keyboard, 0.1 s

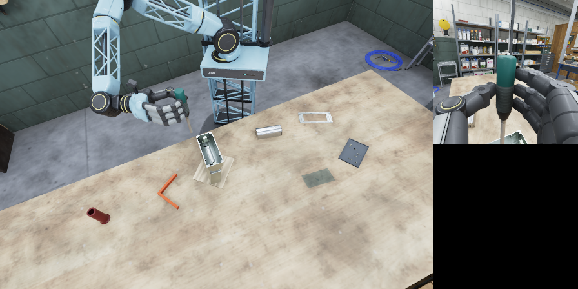R -179 510 530, 100 -1 -9, -9 0 -100, 25, tips 0 -26 176, 30 22 178, 0 22 178, -30 22 178. Base. Camera 970, -8 82 56, 100 10 0

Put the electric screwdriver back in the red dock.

> a15 r9 s14 e3 x15
